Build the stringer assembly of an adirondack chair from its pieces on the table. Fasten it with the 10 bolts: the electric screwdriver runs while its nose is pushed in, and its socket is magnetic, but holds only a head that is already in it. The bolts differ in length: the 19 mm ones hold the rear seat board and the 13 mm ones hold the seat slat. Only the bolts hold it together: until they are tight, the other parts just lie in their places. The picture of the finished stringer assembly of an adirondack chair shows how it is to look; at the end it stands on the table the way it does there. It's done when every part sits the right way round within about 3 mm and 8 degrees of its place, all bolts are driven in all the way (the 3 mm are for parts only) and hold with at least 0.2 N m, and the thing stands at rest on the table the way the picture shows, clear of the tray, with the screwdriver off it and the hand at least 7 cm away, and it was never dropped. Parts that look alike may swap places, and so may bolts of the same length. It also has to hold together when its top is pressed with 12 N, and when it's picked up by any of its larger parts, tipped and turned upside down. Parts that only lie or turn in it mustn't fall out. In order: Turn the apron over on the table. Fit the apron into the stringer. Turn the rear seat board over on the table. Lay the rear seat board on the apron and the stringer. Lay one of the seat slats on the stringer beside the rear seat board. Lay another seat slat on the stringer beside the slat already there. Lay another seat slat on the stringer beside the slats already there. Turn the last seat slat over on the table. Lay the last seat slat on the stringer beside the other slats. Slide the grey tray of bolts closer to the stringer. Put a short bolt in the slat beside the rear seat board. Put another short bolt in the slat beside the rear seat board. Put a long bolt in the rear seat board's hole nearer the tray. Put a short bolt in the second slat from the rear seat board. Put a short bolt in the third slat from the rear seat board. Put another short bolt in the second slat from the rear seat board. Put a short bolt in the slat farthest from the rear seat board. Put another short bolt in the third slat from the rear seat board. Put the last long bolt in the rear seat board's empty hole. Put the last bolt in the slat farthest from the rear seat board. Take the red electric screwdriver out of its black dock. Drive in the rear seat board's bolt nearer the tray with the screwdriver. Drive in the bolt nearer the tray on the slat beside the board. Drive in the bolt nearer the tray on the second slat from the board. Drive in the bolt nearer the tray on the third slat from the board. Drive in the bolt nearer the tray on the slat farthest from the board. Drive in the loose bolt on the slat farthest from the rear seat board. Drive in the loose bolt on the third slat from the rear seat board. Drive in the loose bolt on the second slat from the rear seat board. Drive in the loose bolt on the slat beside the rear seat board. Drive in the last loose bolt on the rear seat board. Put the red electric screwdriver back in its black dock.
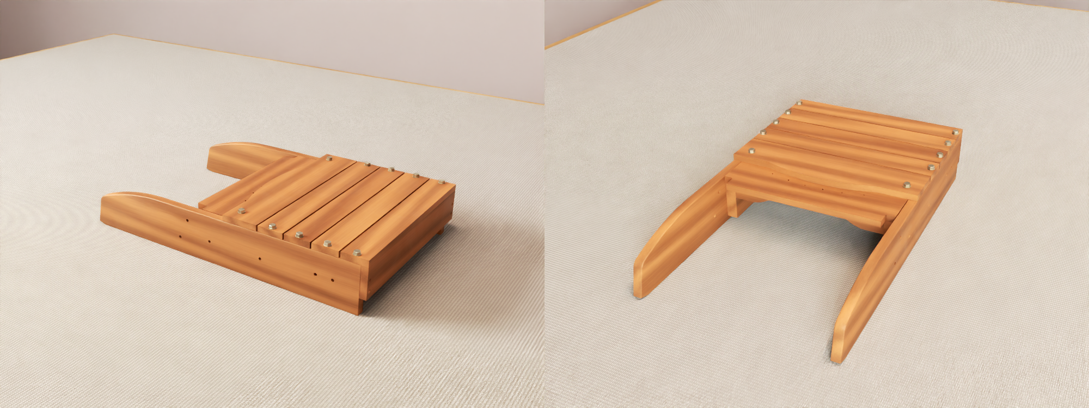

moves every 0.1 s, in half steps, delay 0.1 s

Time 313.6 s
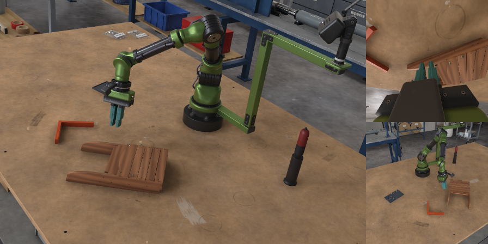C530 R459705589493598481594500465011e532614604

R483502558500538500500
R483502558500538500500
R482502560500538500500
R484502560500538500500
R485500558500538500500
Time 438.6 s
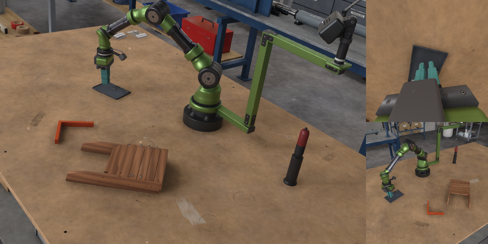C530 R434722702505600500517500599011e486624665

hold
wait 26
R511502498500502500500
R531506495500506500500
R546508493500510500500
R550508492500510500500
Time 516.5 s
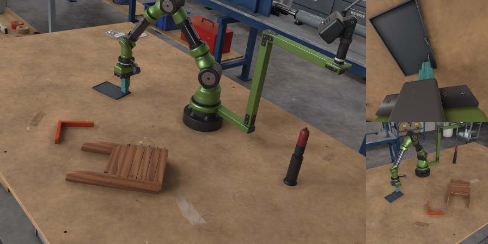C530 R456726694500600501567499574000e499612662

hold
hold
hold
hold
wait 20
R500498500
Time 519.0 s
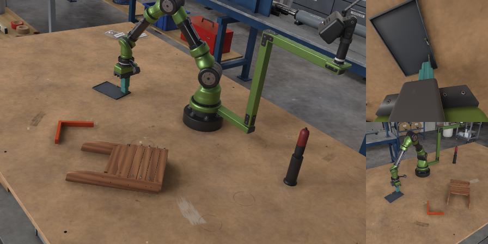C530 R456726694500600500567500574000e499612662

R495474503496500497500
R488448510493500495514
R467452531490500488511
R447476552486500484500e442550523
R452506547486500486500
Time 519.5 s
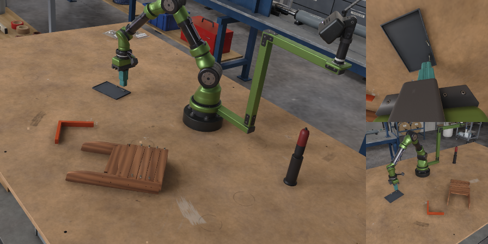C530 R450718701508599493568500574011e494616665

R469526529491500491500e448554520
R486524514497500495500
hold
hold
R500500500
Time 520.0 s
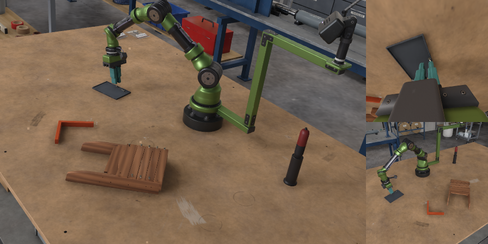C530 R445722704513599489567500574011e487623668

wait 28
R500500500500500500489
R513502492503500505500
R532504479508500511500
R543502472512500514500
R547502471514500514500
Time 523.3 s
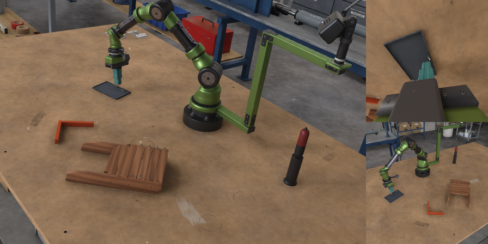C530 R451722701506600494567500574000e493617664

R540510476511500510500
R527518482507500507500
R514516490
R507510497
R502508500
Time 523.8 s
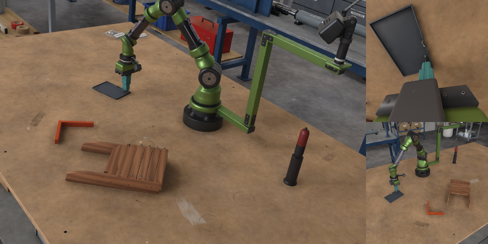C530 R457725697500600500567500574000e498612661

R500508500
R500506500
hold
R502502500
hold
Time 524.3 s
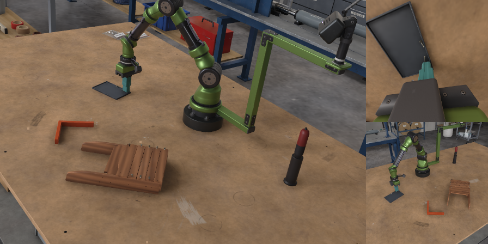C530 R458726697500600500567500574000e497613661

R500502500
hold
hold
hold
R492504497
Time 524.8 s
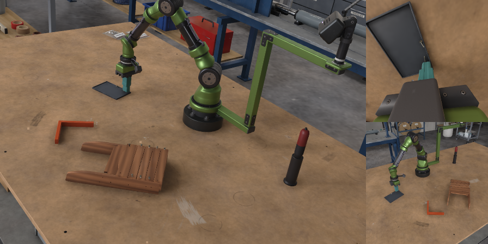C530 R458726697500600500567500574000e497613661

R483504495
R479504493
R481504495
R481504495
R483504495
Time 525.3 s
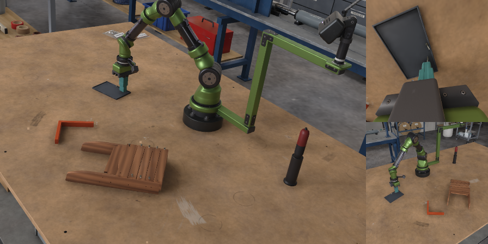C530 R453726696500600500567500574000e495614660

R488504498
hold
hold
hold
hold
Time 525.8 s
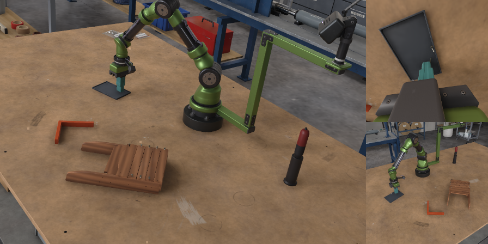C530 R451727695500600500567500574000e494615660

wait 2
R500496500
R497470504498502498500
R486448514498504498514
R463456541496508497500
R452484557495508495500
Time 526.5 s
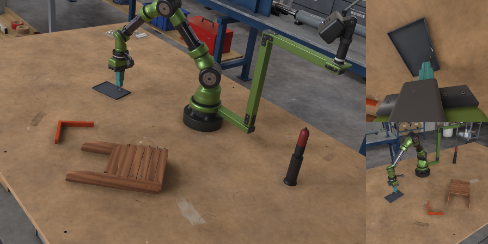C530 R446718701502600498571500571000e495615661

R462514545497506495500
R478530523498504498500
R491520509
R499506504
hold
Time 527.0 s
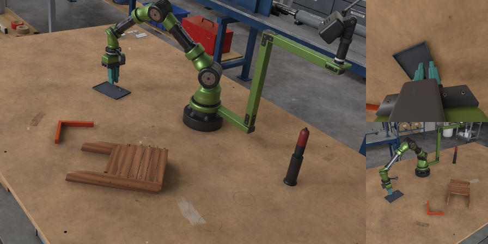C530 R442722706504600496572500569014e488622666

R500500500
hold
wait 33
R502500498500502500500
R512502490500510500500
R522504479500518500500
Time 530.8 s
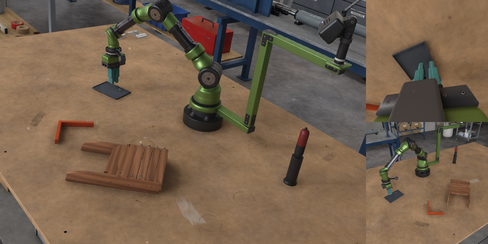C530 R442722706504600497573500568014e489621665

R527504472500526500500
R532506467500528500500
R532506467500530500500
R531508469500528500500
R522514475500518500500
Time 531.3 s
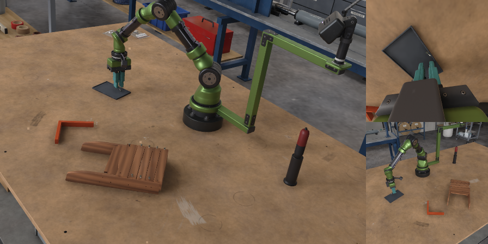C530 R450724698502600496588500548014e493616659

R515520482500510500500
R508516491
R500510498
R498506500
R498504500
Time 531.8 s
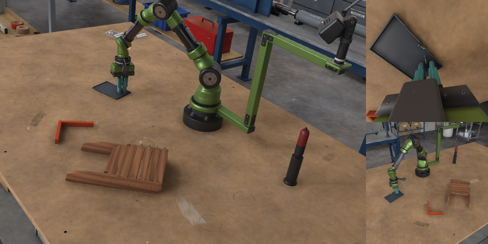C530 R453728694502600496591500542014e492616658

R500504500
R502504502
hold
hold
R502504500500502500486
hold
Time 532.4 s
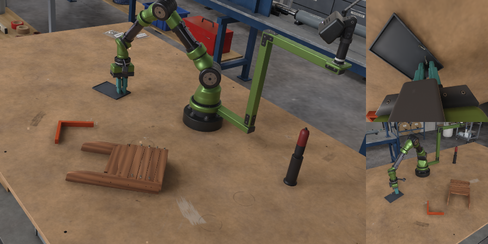C530 R453728695501600496591500541014e492617658

hold
hold
hold
R500504500498498500500
hold
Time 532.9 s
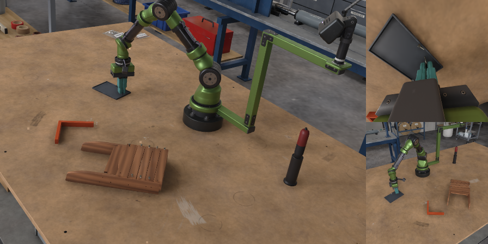C530 R453728695502600496591500542006e492617658

hold
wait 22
R500486500498500498500
R500456502494498497500
R502428490488496496500
R505414466485494494500
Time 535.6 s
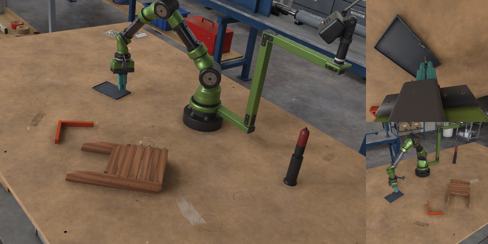C530 R453717693504599490590500543006e496614658

R507426440482492489500
R513452417478490486500
R515474403478490486500
R516486399480490489500
R518490400480490489500
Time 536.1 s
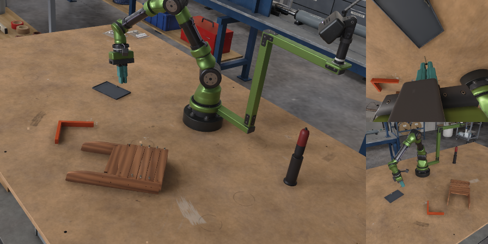C530 R456707672515595474586500551006e503609654

R517490404480492487500
R515492405480492487500
R515494405480490487500
R515496405480490487500
R517496404480492487500
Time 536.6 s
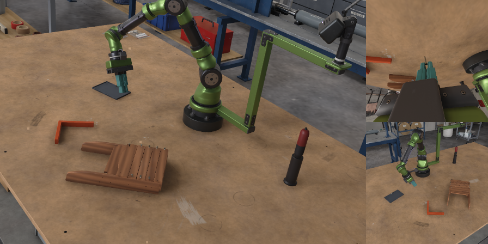C530 R461705643531585458581500559006e502609650

R516494401480492487500
R512494399480492487500
R510494398482492485500
R510496398482492485500
R510498398482492485500
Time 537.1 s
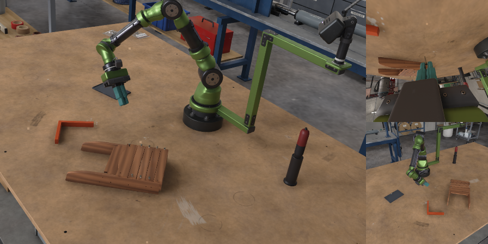C530 R464704618544574448577499564006e498612644

R512500403482492485500
R512500403482492485500
R512496399482492485500
R514494399484492485500
R515494403484492485500
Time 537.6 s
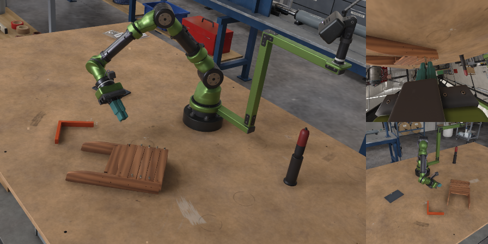C530 R467703591558557442571499571006e491619636

R513496405482492483500
R513498403482492483500
R512498401484492483500
R510494402484492483500
R509494404484492483500
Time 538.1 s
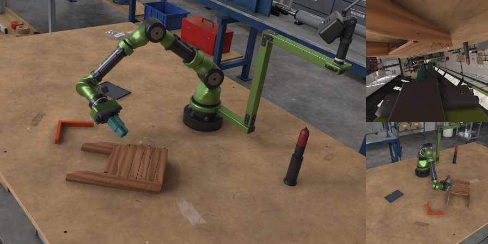C530 R471702564571538441564500577006e483631626

R511494407484492483500
R509496406487492482500
R507500406487494482500
R508506412486494484500
R508516426488494486500
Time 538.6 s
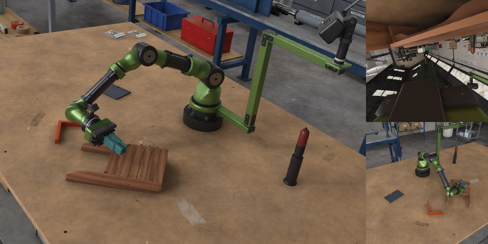C530 R474702537581516444557500582006e479652614

R504522450492496489500
R501524478
R499520496
hold
hold
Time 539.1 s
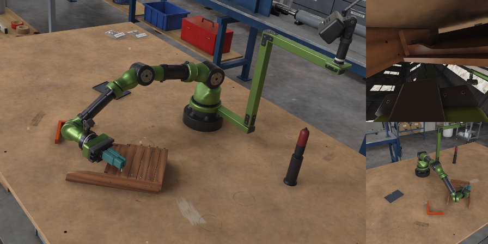C530 R474707532582512444556500583006e478663610

hold
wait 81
R498500500
R496502499
R496506499
R498506502
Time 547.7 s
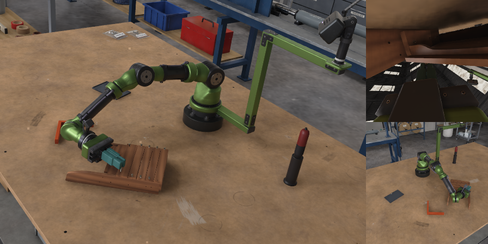C530 R473707533582512444556500583006e478664609

R500506502
R500506500
R500506500
R500506500
R500508502
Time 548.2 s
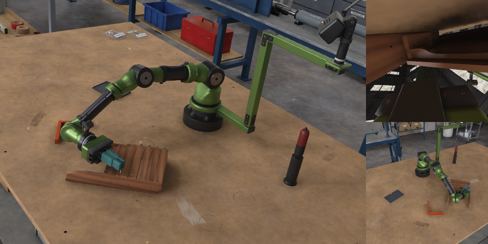C530 R473708533582511444556500583006e478665609

hold
hold
hold
hold
hold
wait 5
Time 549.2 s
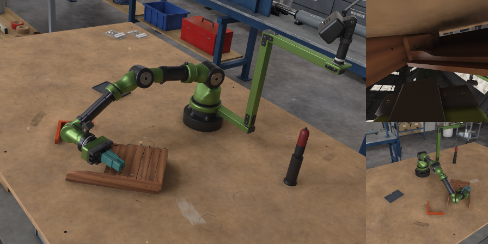C530 R473709533582511444556500583006e478666609

hold
hold
hold
hold
hold
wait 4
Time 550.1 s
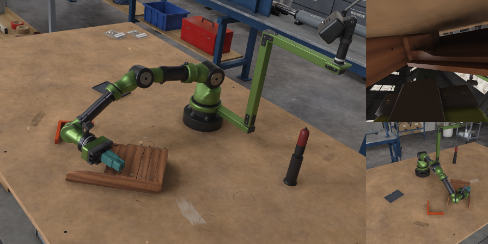C530 R473709533582511444556500583006e478666609

hold
hold
hold
hold
hold
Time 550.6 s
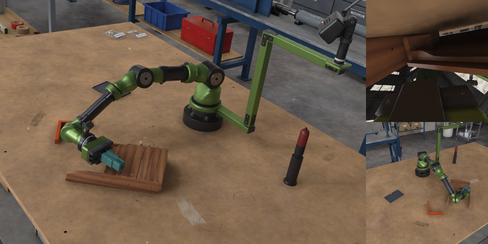C530 R473709533582511444556500583006e478666609

hold
hold
hold
hold
hold
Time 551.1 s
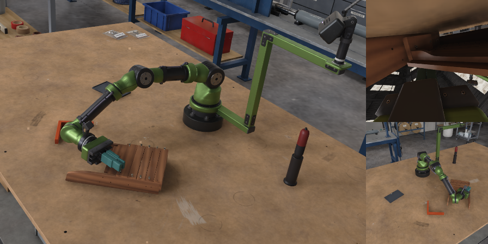C530 R473709533582511444556500583006e478666609

hold
hold
hold
hold
hold
hold
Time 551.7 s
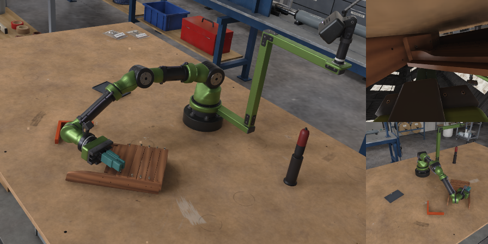C530 R473709533582511444556500583006e478666609

hold
hold
hold
R500502502502500500515
R500502500502500500505
hold
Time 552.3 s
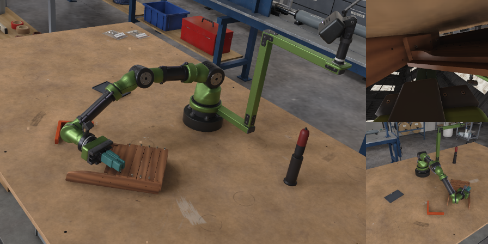C530 R473709533582512444557500582006e478665609

hold
hold
R500500500
hold
hold
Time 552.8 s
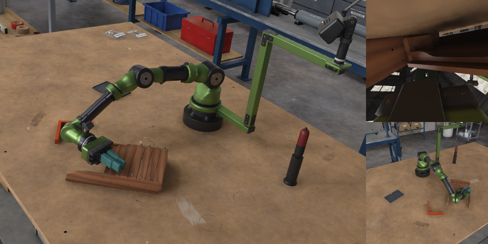C530 R473709533582512444556500583011e478666609

hold
R500502500
hold
R500502500
hold
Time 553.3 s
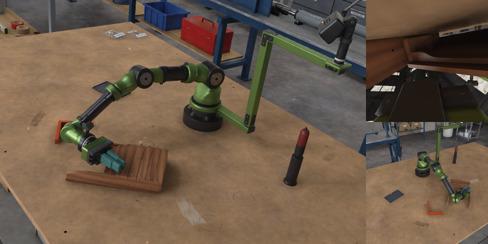C530 R473710533582512444556500583011e478666609

hold
R500498500
R500494498
R500490498
R502486500
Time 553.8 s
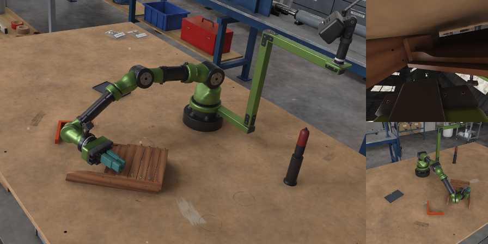C530 R473709532582512444556500583011e478665609

R500478502500500502500
R497466506505498507500
R494466511510498514500
R493480519515496523500
R492496525520496529500
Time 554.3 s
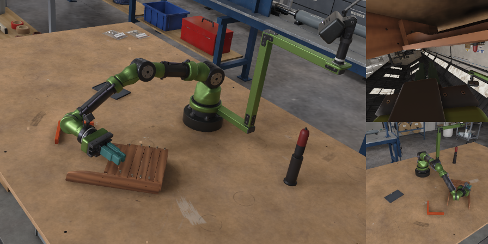C530 R472702535581524446555500583011e480655611

R492502527519496531500
R492504527519494531500
R492504527519494531500
R492502525519496531500
R492502525519496531500
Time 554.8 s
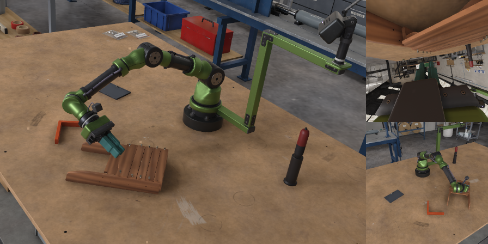C530 R470702542572553456552500585011e486641611

R492502525519494531500
R492502525519494533500
R490504525519496533500
R490504525517496531500
R492504525517494531500
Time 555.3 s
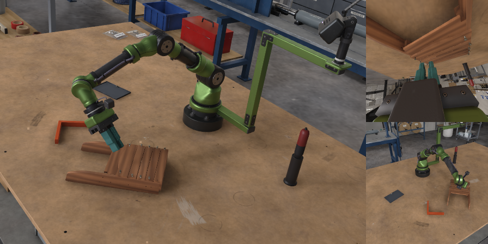C530 R467703549552581471548500588011e495629610

R492504525517494533500
R491502529517494533500
R488502535517492533500
R485502546515488531500
R481502566512480526500
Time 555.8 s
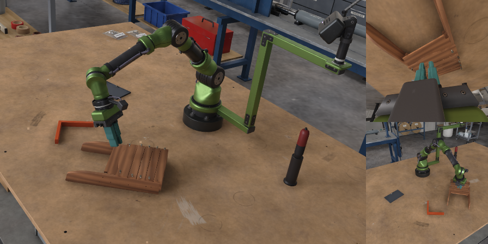C530 R464704558526596488541500591011e506620610

R481502582507472519500
R481504592504466513500
R482504598503464509500
R482504598503464505500
R482504598501464504500
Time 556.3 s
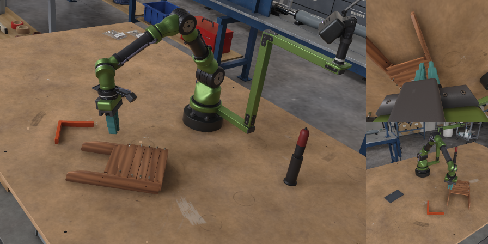C530 R460705581516599497515501599011e509612620

R482506598501464504500
R482508600501464504500
R482508600501462504500
R482506600499462504500
R484504603499464506500
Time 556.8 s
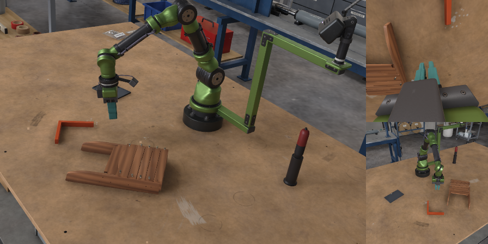C530 R455706608512599502480500598011e510608631

R483504605499464506500
R482506602499464504500
R482504600499464504500
R482502600499462504500
R484498603497462504500
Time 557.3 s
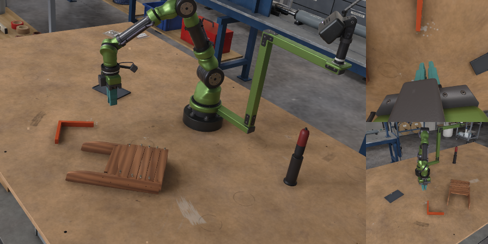C530 R450708639506600504445500584011e510605641

R482498602497464504500
R480498600497464504500
R478500598497462504500
R480502600497462504500
R482504602497464504500
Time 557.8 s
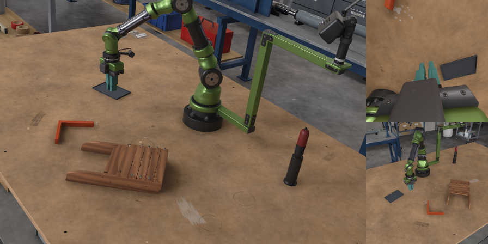C530 R445707663502600502422500563011e507606652

R484508603497464504500
R487518597498466502500
R493528592498470502500
R504540590500474502500e467526531
R509546584500478500500e463530518
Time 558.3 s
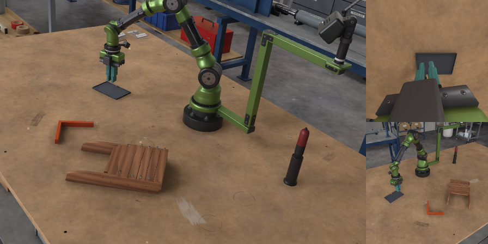C530 R443714693500600500406500534011e499612663

R509544570502484500500
R508534552502490500500e477522517
R504518525500494500500
hold
hold
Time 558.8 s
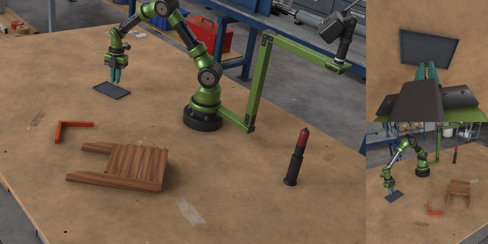C530 R444721704501600500403501525011e494617667

hold
hold
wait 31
R503502509500500500489
R507508521e490508498
R508516528
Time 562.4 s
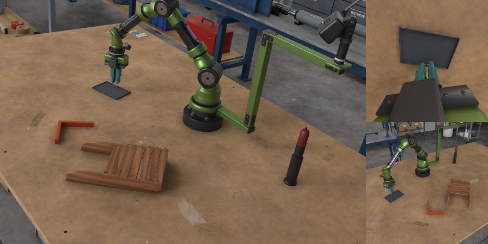C530 R446722707501600500403501525000e493617667

R505522521e485514504
R502520512
R499512504e489508492
R498506500
R500506498
